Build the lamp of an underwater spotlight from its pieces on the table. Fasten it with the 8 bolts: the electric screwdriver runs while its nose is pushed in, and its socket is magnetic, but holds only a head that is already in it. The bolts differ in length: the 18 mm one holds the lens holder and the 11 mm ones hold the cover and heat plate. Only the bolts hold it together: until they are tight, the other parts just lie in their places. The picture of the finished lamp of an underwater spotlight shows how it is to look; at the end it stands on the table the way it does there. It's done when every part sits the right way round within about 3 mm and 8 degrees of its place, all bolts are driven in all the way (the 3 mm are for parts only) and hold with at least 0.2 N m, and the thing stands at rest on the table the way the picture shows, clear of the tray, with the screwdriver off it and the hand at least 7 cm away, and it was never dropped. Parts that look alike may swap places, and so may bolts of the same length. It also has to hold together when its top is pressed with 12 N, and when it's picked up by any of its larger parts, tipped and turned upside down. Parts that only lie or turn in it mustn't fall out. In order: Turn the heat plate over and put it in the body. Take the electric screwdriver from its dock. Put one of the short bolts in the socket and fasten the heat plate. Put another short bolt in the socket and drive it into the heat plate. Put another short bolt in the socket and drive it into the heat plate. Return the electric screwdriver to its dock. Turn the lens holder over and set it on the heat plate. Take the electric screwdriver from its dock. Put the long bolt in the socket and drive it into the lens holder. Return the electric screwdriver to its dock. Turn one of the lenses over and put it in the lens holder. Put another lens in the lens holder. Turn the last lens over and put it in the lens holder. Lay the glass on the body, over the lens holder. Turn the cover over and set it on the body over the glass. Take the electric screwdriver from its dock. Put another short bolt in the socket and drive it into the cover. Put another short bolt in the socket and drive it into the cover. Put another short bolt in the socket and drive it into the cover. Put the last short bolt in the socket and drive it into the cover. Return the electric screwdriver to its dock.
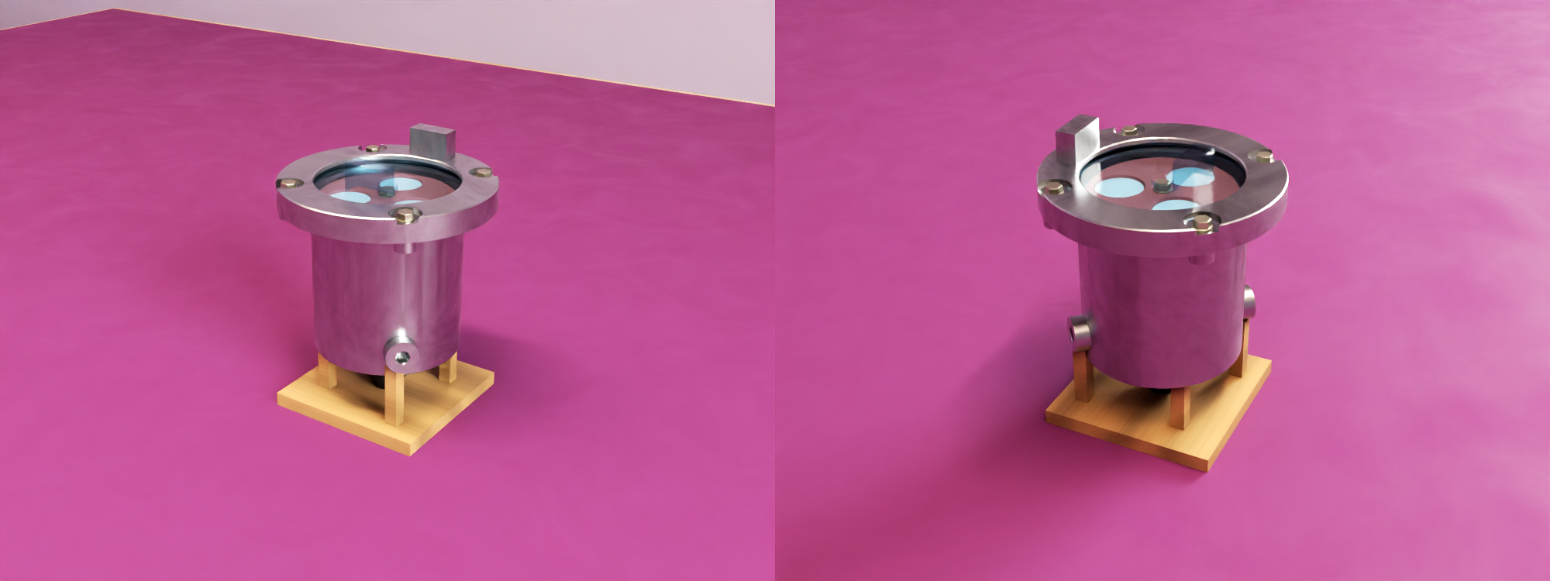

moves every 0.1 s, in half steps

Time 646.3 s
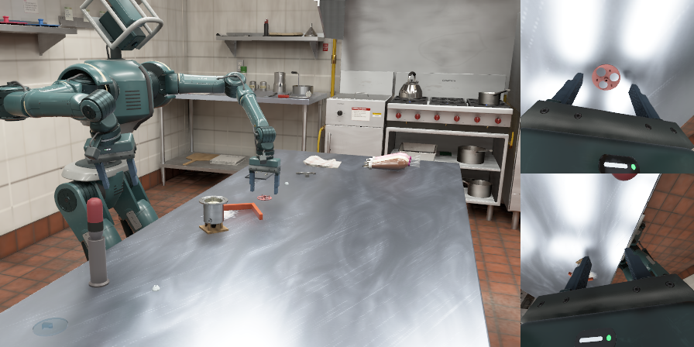C513 R412585567512593535401513500065e339536583 L503632720499600500406499533083e473536775

R537516607550540505500
R536516609551538507500
R532514608551536512500
R530514609552536514500
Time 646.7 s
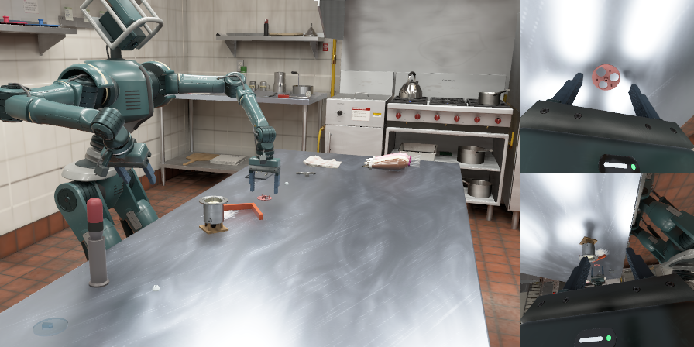C513 R419588590520577561404502530065e339537583 L503632720499600500406499533083e473536775

R530512607553532517504
R535512602553528519500
R537512601553526519500
R536510603554524522500
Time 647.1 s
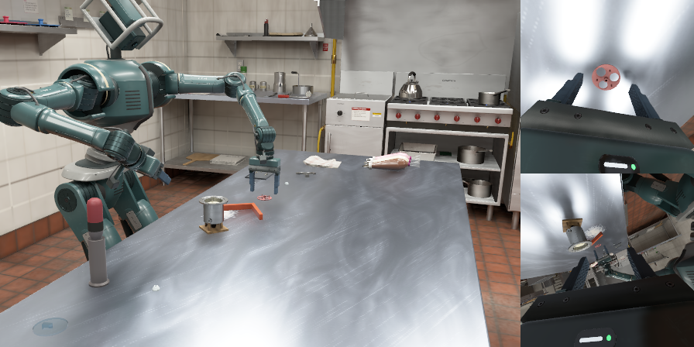C513 R426590612527553581414475545069e341539583 L503632720499600500406499533083e473536775

R535508602555520524500e533518494
R532508599554516526500
R531508601554514526505
R530510603553510528500
